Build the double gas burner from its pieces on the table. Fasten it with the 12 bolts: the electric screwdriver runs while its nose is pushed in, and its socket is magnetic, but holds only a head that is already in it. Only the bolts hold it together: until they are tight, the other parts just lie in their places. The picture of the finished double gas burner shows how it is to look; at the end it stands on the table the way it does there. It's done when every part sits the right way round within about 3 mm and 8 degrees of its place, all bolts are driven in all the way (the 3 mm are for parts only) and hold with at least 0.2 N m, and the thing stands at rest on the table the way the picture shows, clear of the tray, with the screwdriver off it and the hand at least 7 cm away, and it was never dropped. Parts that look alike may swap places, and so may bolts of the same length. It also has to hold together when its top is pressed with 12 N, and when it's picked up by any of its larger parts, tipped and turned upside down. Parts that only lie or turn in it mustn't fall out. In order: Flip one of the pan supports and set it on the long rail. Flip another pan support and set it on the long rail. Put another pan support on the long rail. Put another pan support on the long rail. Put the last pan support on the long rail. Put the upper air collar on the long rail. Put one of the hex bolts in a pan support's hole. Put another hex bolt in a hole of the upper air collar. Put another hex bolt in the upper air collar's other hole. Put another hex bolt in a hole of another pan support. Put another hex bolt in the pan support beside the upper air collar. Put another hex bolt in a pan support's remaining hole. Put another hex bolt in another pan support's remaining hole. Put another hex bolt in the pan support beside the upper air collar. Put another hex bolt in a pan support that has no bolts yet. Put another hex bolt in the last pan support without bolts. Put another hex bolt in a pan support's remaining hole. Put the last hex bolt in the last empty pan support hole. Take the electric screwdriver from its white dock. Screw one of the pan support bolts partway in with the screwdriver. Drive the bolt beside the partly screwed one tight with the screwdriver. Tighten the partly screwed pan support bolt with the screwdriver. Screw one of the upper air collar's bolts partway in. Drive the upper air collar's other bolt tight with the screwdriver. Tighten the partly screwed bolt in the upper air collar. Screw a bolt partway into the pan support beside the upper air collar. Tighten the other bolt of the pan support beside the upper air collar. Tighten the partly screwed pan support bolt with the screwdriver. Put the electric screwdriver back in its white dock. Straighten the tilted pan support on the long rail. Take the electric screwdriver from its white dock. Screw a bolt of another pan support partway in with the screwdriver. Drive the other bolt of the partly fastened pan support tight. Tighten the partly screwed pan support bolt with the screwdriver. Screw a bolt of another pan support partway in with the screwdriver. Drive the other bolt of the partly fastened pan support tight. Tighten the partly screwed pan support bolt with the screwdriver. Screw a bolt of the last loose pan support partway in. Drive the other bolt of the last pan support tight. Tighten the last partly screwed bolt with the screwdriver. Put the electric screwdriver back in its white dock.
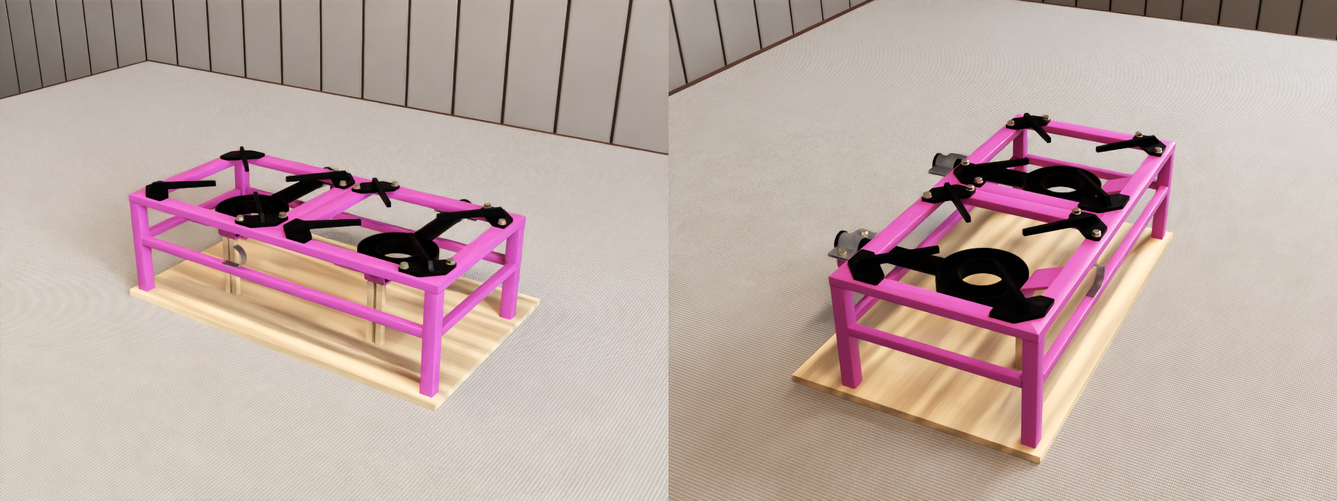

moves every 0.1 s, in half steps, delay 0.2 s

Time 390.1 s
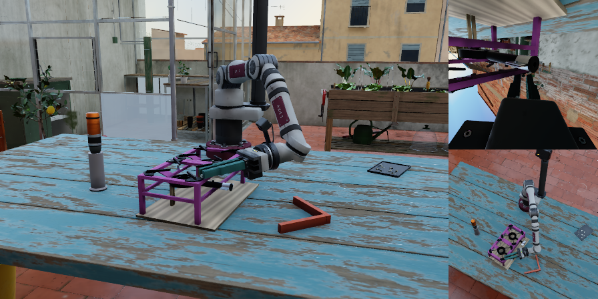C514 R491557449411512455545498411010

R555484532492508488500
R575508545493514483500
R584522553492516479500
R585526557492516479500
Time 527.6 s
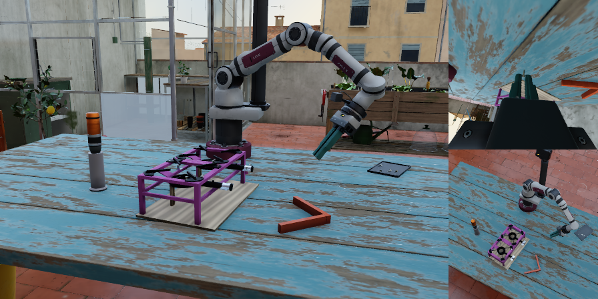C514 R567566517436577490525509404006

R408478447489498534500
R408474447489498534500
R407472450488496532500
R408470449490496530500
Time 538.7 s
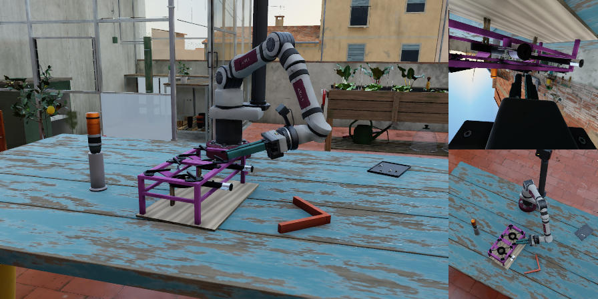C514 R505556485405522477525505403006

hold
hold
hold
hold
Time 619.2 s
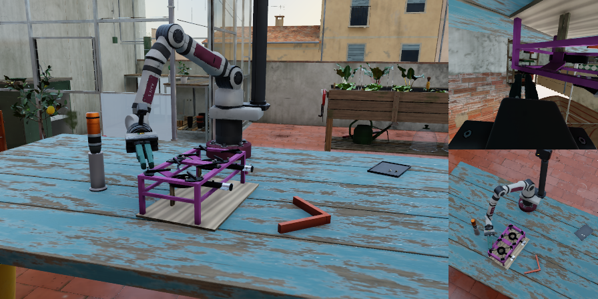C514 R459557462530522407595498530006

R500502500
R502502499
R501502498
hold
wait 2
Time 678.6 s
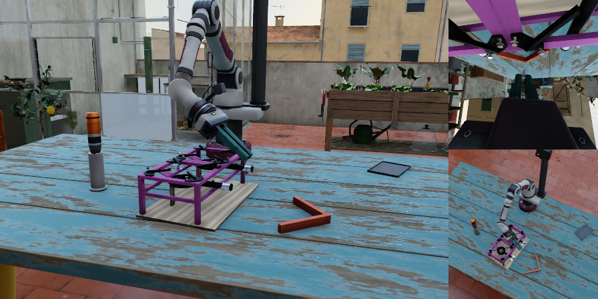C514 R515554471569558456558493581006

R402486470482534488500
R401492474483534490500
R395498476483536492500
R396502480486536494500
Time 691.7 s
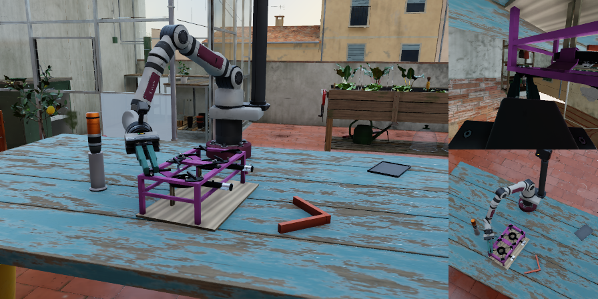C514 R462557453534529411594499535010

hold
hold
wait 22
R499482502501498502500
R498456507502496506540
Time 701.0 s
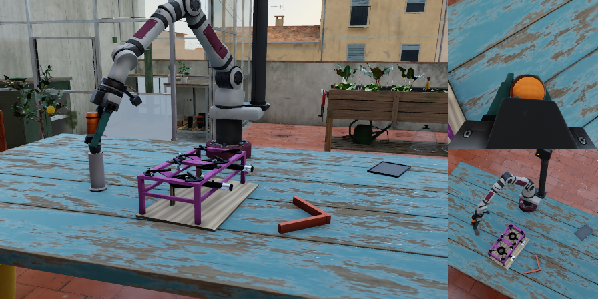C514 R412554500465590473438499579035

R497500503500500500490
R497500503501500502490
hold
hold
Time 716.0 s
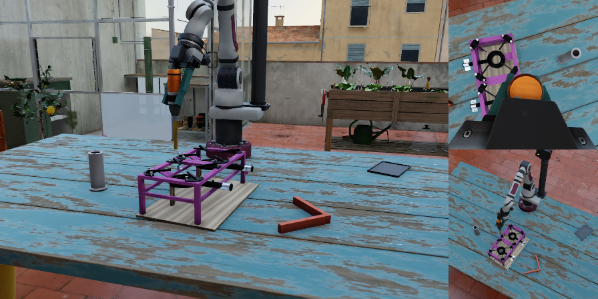C514 R469526494473590465421500561035

R507506502
R505506503
R502506501
R500502500
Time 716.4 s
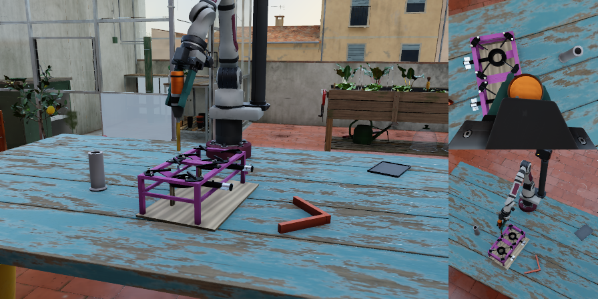C514 R470527495473590465421500561035

hold
hold
hold
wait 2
R499496498
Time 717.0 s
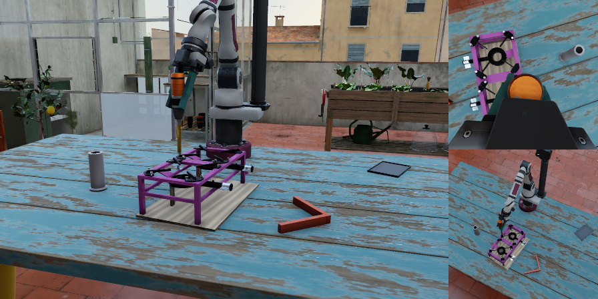C514 R471528495473590465421500561035

hold
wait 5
R501500502
R501500504
hold
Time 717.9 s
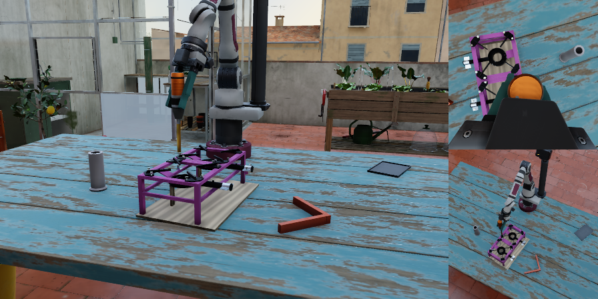C514 R471528495473590465421500561035

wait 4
R502496499
hold
hold
hold
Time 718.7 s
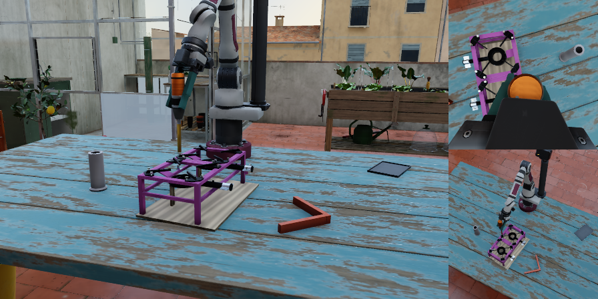C514 R471528495473590465421500561035

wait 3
R498498501
R498498499
R498498499
hold
hold
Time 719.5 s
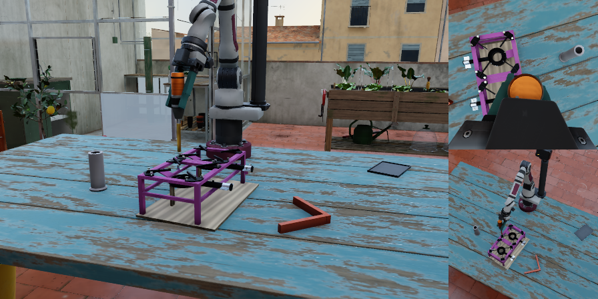C514 R471528495473590465421500561035

hold
hold
hold
R502500499
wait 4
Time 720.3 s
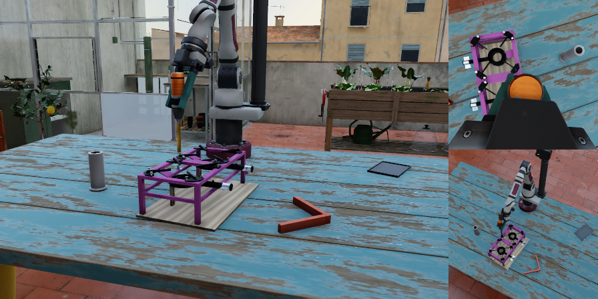C514 R471528495473590465421500561035

hold
R502500499
R502502499
R500504500
R501502502
R501502504
R501502504
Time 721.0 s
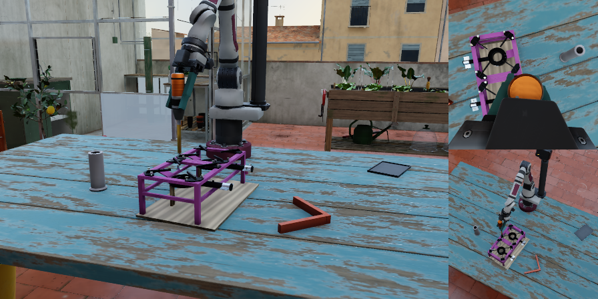C514 R471528495473590465421500561035

R502502501
hold
R501502502
hold
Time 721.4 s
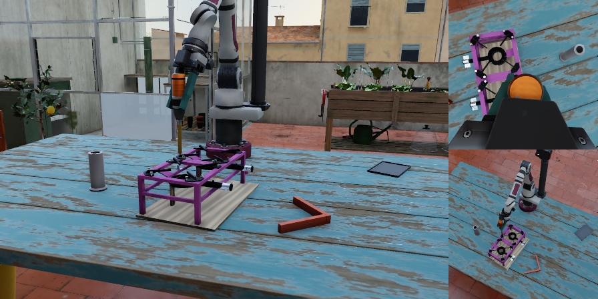C514 R471528495472590465421499561035

hold
hold
hold
hold
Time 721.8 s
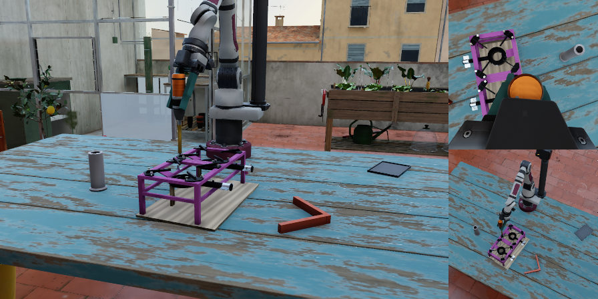C514 R471528495473590465421500561035

hold
hold
hold
hold
R500498500
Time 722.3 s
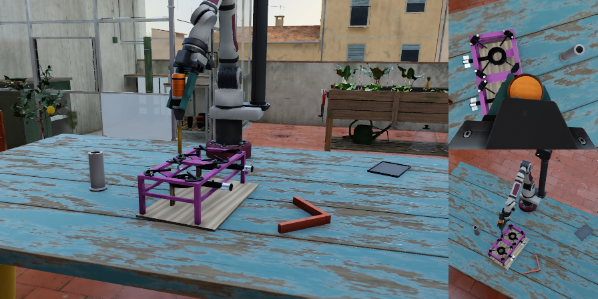C514 R471528495473589465421500561035

R500496500
R499490498
R499484498
R499484498498506501500
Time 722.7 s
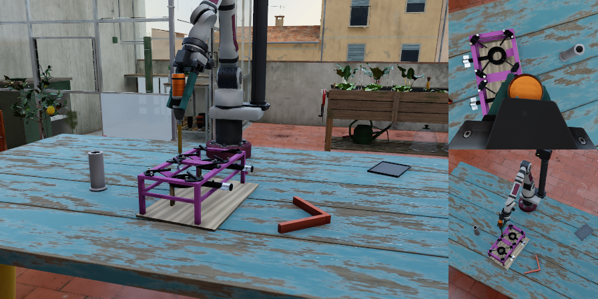C514 R471528496473590465421499561035

R496488499498516501500
R494492500500524500500
R494496500500530500500
R494498500500534500500
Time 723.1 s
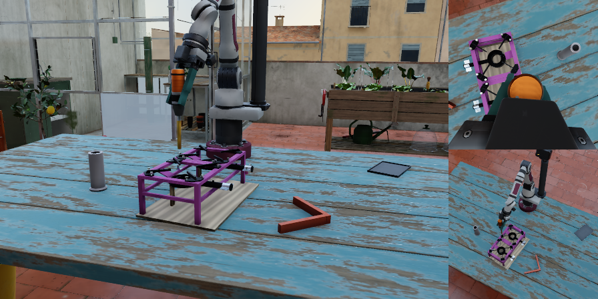C514 R471526495471590466424500565035

R494498500500534500500
R494498500500534500500
R494498500500532500500
R494498500500526500500
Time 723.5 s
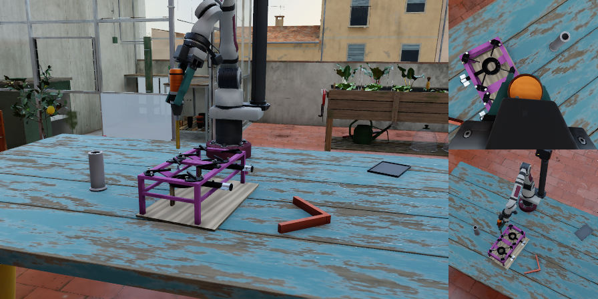C514 R469525495463590476445500584035

R496498499501518502500
R498498499499510502500
hold
hold
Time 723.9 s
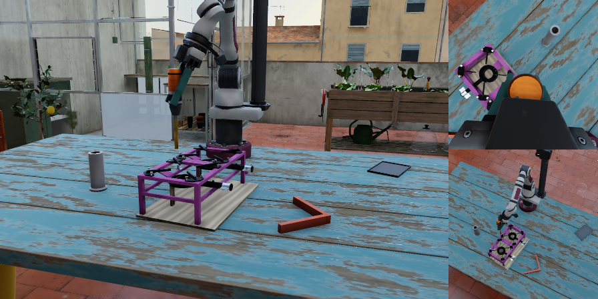C514 R468525495459590483461499592035

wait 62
R503500503
R508504506
R510506507
R508506506501500498500
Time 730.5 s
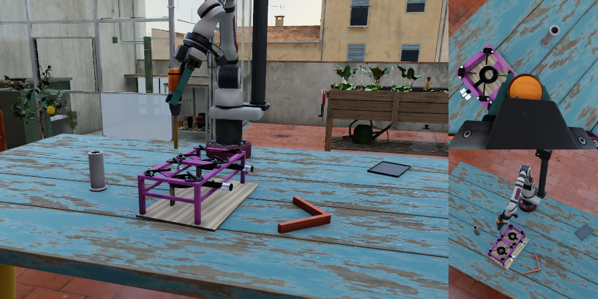C514 R468525495459589483461500592035

R505506505
R503506503
R501504502
hold
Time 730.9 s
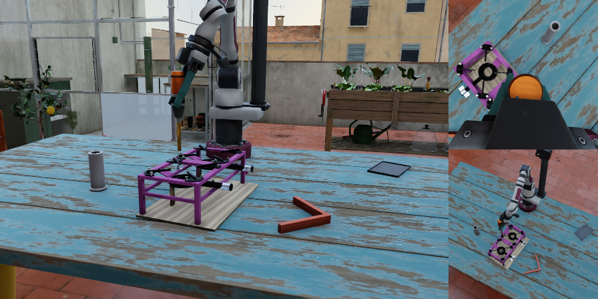C514 R470527496459590483461500592035

hold
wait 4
R499498498
hold
hold
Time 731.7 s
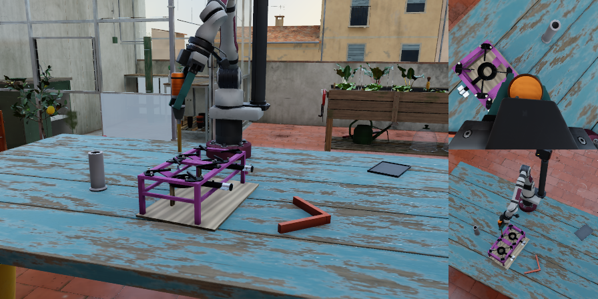C514 R470528497460590483461500592035

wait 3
R500500500
R501504502
R502504501
R502502499
hold
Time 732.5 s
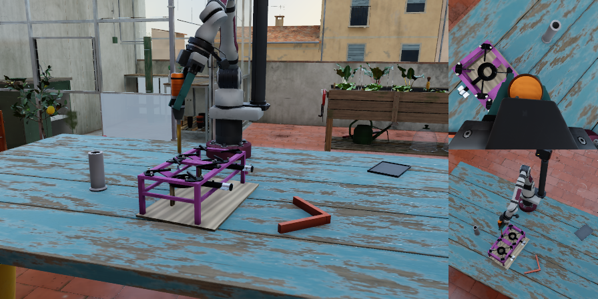C514 R470528496460590483461500592035

R500500500
hold
hold
hold
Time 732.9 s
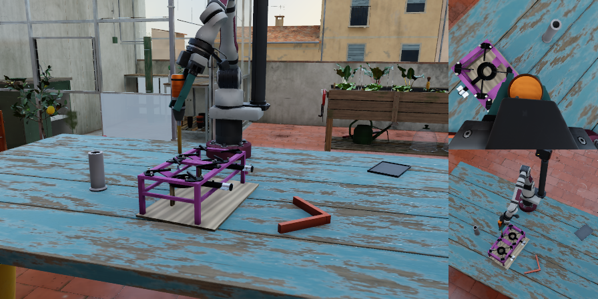C514 R470529496459590483461500592035

hold
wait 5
R502502499
R502504501
R501508502
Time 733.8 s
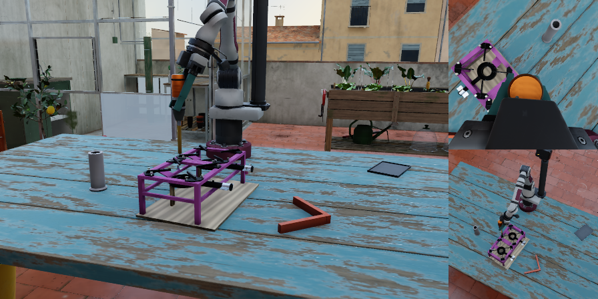C514 R470529496459590483461500592035

R501510502
R500508500
hold
hold
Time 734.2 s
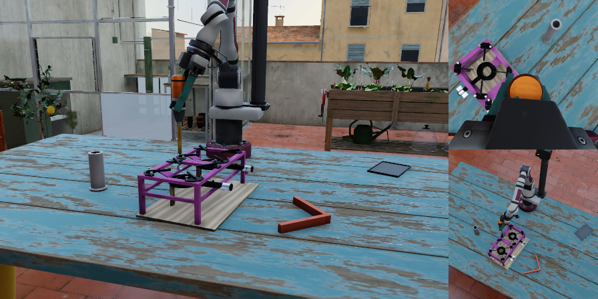C514 R470530497459590483461500592035

R500508500
hold
R500506500
hold
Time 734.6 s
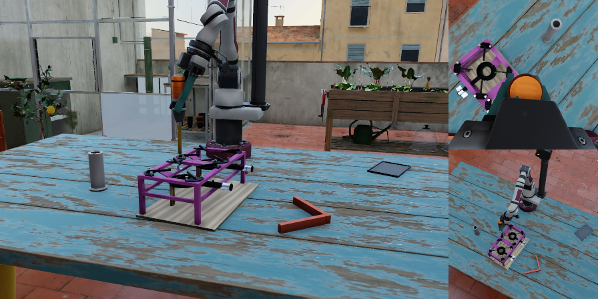C514 R470530497459590483461499592035

hold
hold
hold
R501506502
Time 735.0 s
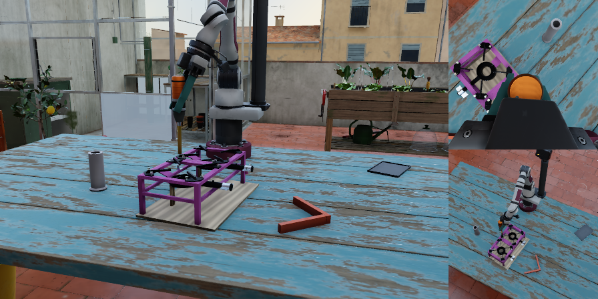C514 R470530497459590483461499592035

R501504502
R500498500
R500492500
R501488502
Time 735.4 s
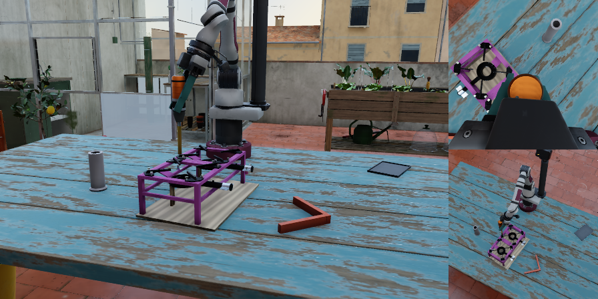C514 R470530497459590483461500592035

R500480500
R500476500
R499478498
hold
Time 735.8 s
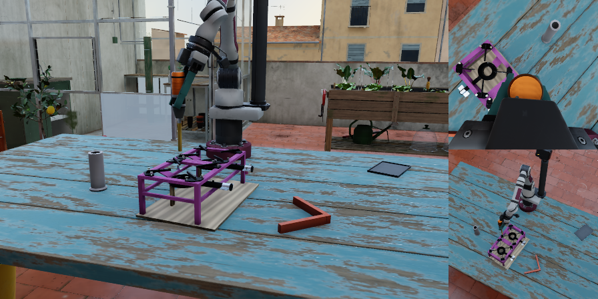C514 R470527497460590483461500592035

R500496500
hold
hold
hold
hold
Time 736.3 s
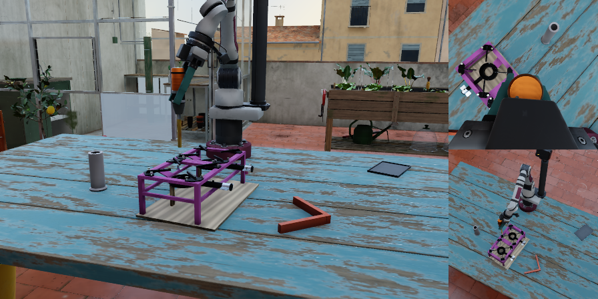C514 R470525497460590483461500592035

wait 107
R501498498500498500500
R502498491500488500500
R502500485501478502500
R505500480499472502500
R506500477500466500500
R505500476499462498500
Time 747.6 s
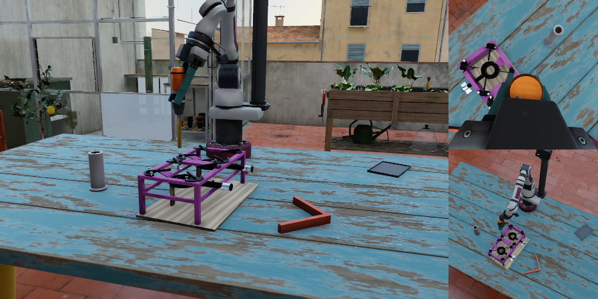C514 R470525495461590480453499589035

R505502474500462500500
R505502476500464500500
R507502479498466501500
R504502486498474501500
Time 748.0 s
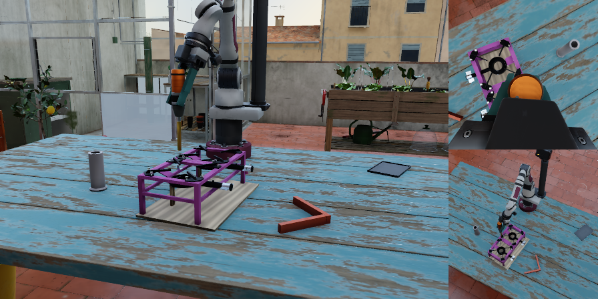C514 R471526489467590470431499573035

R502502493500482500500
R501500498500490500500
hold
hold
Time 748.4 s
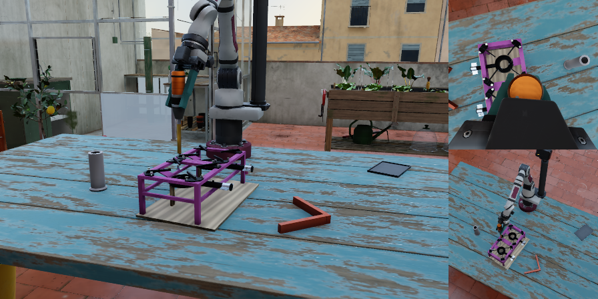C514 R472526486474589464418499557035

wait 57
R502500501
R509500504
R514502504
R513502502
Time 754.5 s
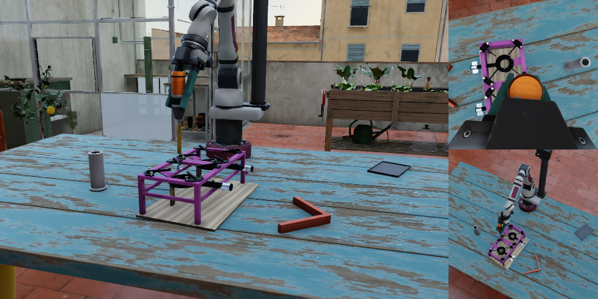C514 R472527486474589463417499556035

R509502502
R504504501
R501504502
hold
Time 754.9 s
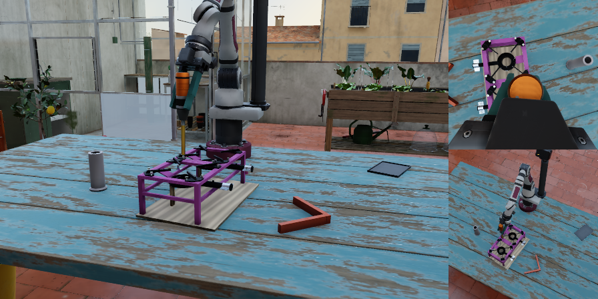C514 R475527487474589463417499556035

R500498500
hold
hold
hold
hold
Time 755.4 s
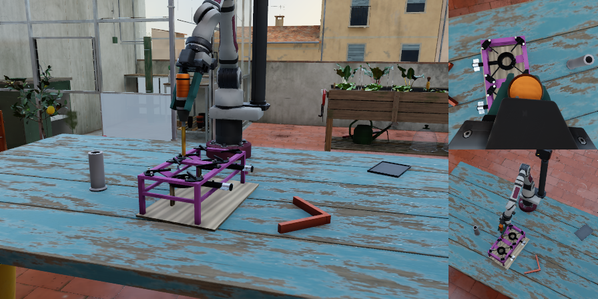C514 R475528487474589463417499556035

R498498501
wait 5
R500500500
R500504500
R501504502
hold
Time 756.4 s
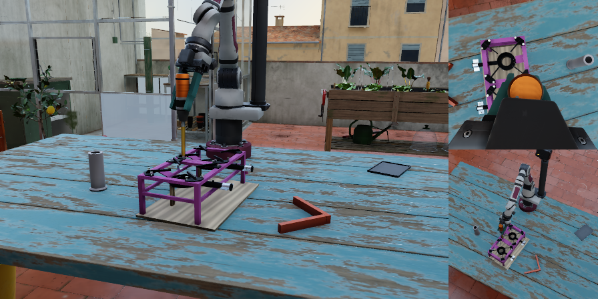C514 R475528487474589463417499556035

hold
R502504501
R502502501
hold
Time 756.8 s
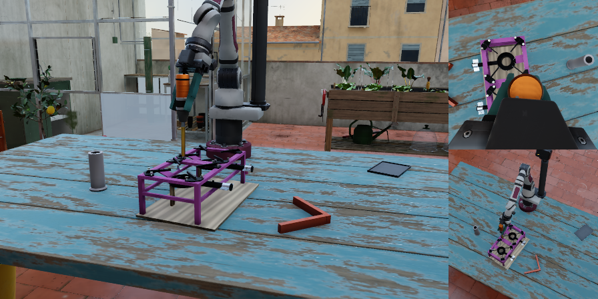C514 R475528487474589463417499556035

hold
hold
hold
hold
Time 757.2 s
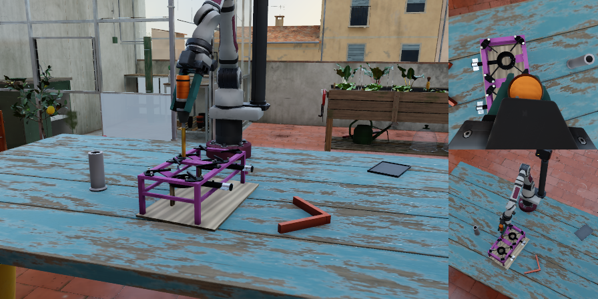C514 R475529487474589463417499556035

hold
hold
hold
R500502500
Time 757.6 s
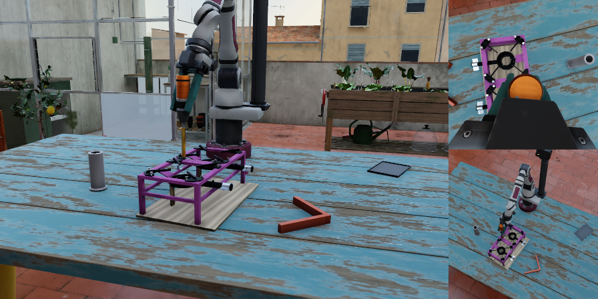C514 R475529487474589463417499556035

R500506500
R500510500
R498510501
hold
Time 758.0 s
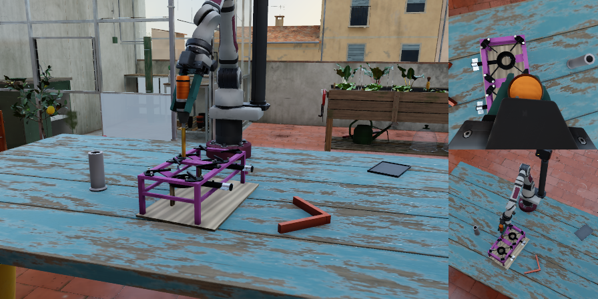C514 R475529487474589463417499556035

R498508501
hold
hold
hold
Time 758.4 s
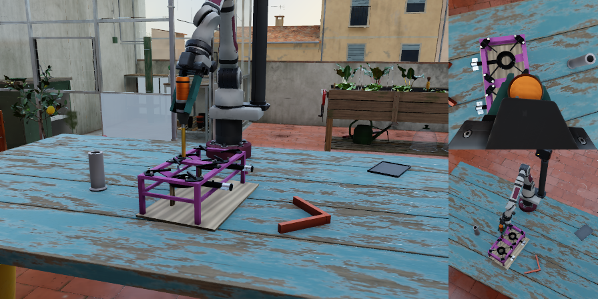C514 R475530487475589463417499556035

hold
hold
R501508502
hold
